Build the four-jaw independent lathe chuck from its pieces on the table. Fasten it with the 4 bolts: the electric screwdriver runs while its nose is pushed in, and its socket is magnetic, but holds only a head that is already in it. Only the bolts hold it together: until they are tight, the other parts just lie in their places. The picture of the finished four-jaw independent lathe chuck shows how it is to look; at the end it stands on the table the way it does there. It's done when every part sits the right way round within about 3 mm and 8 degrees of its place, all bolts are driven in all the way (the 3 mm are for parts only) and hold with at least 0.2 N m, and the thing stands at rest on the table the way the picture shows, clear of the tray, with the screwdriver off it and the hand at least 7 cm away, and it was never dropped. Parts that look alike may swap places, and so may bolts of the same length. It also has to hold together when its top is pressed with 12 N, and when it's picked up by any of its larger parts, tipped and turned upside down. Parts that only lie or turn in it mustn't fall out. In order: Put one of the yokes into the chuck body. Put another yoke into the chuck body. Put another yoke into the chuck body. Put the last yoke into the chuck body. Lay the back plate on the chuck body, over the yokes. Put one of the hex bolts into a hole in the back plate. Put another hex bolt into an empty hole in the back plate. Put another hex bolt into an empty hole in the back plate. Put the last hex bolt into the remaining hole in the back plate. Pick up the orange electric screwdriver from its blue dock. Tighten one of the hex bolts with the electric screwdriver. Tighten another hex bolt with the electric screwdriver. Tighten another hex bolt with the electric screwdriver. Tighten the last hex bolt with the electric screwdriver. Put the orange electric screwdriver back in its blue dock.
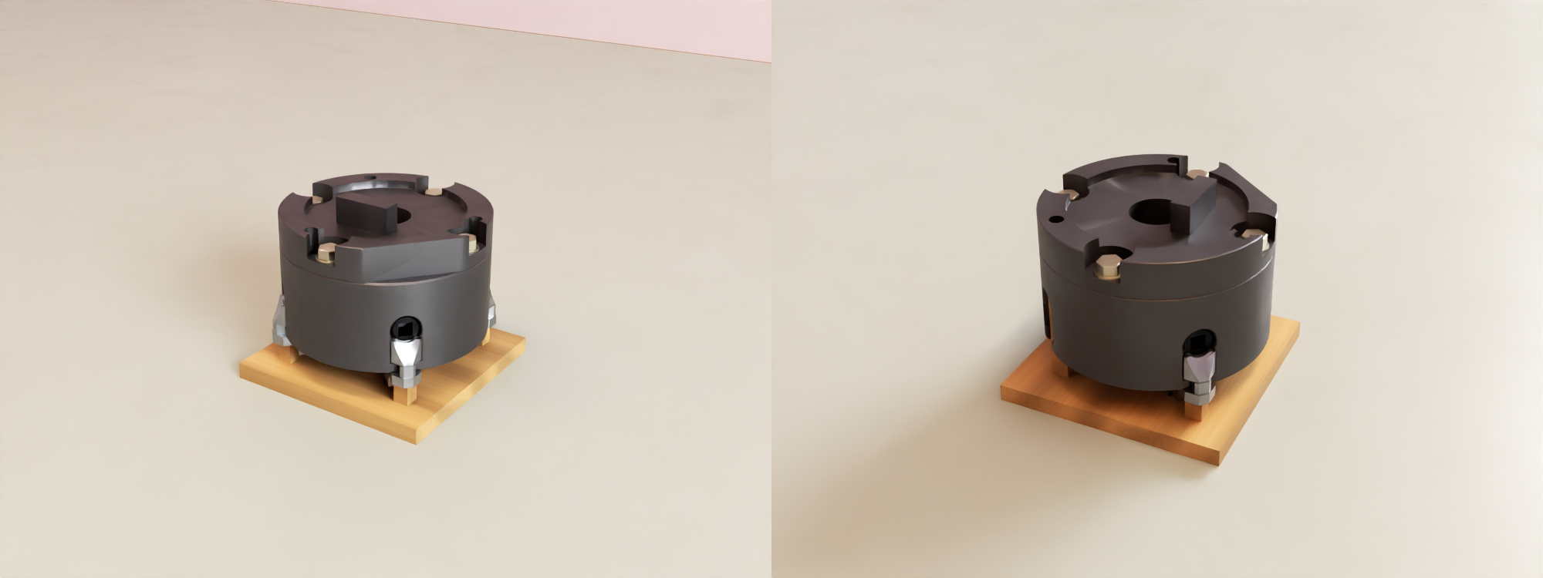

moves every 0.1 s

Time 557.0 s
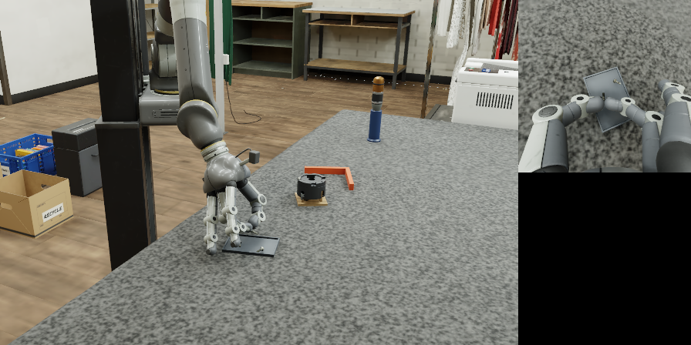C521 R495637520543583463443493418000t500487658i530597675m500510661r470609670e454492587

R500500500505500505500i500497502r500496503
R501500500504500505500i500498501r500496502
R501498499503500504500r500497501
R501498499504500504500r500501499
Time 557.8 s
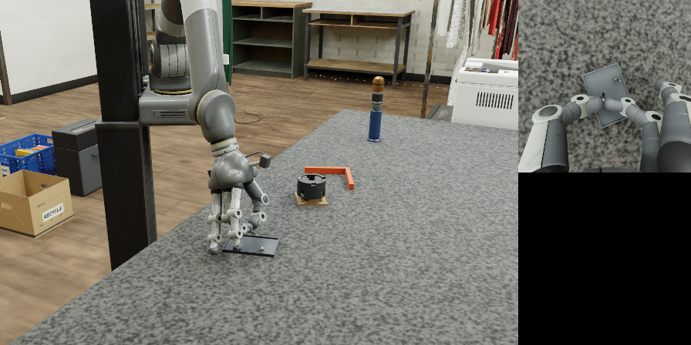C521 R495637519531591473444495417000t500487658i530594676m500509661r470602674e458491589

R501499500506501507500
R501499500507500509500e539507511
R502499499508500510500
R501499499509501511500
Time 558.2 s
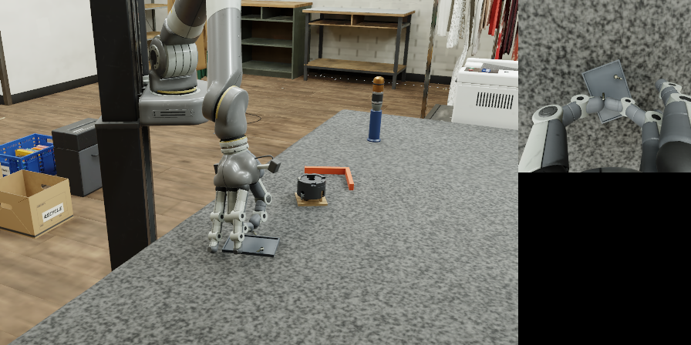C521 R496637519518597485444498417000t500487658i530594676m500509661r470603674e474494594

R501499499509501511500
R504497503510502512500m500494497e527515504
R508494510512505514500
R513489521510509512500
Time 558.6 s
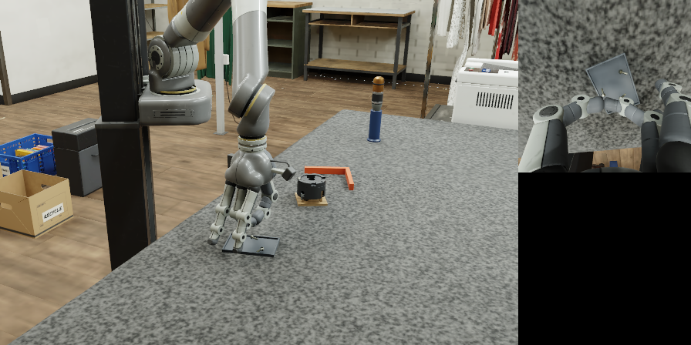C521 R497635522499600500439500421000t500488657i530594676m500507659r470603674e488501596

R518485532506512507500
R520482539502514502500
R522481542501515500500t500503499
R524483543501516500500
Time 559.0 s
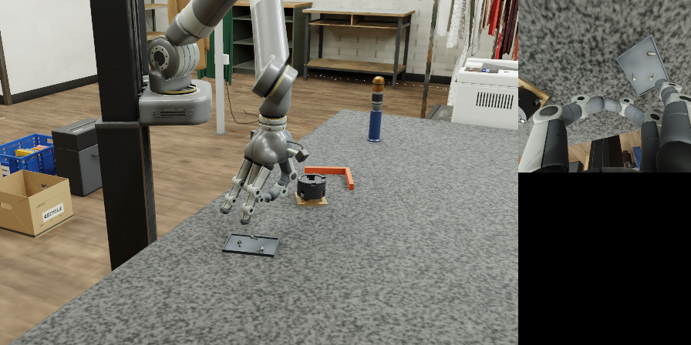C521 R507627540497600504423500437000t500488657i530594676m500507660r470603674e494496610

R524486543501516501500
R523489543501515501500
R522492541501515500500
R522495541501515500500
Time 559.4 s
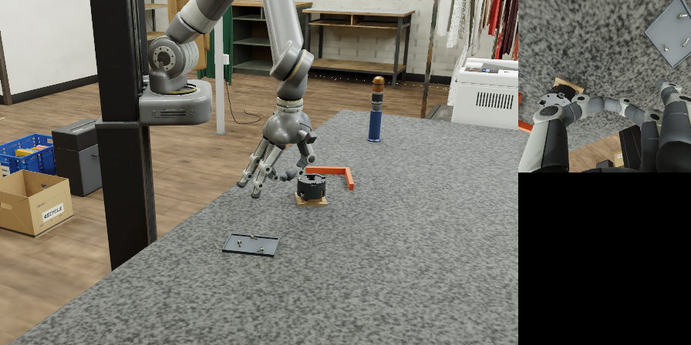C521 R517622558498600505409500458000t500488657i530594676m500507660r470603674e496490626

R522496543501515500500
R522497544501515500500
R523498544501516500500
R523500541501515500500
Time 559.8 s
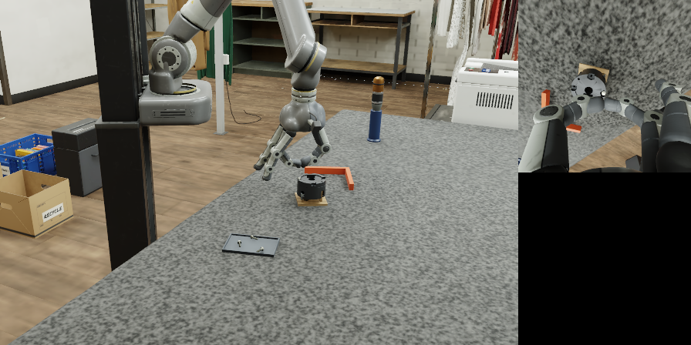C521 R527621578499600506402500481000t500488657i530594676m500507660r470603674e497487640

R519502537501514500500
R515505529501511500500
R508508517501506500500
R504507507501502500500
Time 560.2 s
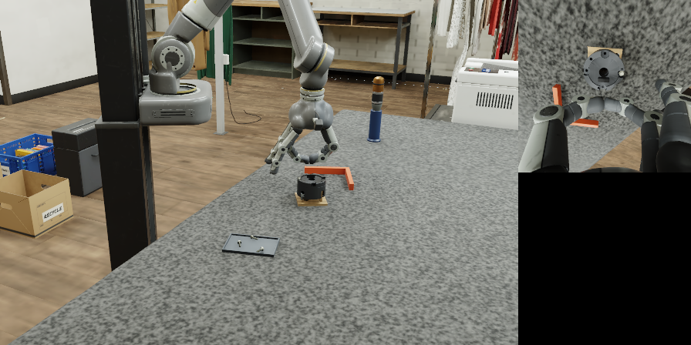C521 R532623588500600507400500494000t500488657i530594676m500507660r470603674e498487648

hold
R500500500500500500500
R500500500
hold
hold
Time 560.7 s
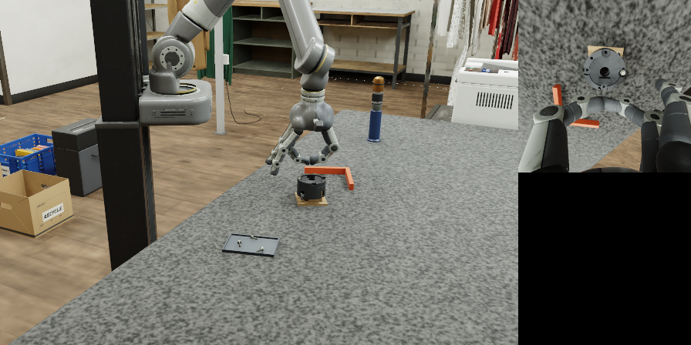C521 R533624589500600507400500495000t500488657i530594676m500507660r470603674e499488648

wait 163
R500500499r500506496
R496499490498504500500t500501499i500506497m500497498
R492498478495510500500t500498500i500516491m500502499r500514491
R489497468495515500500t500496500i500523487m500506500r500520485
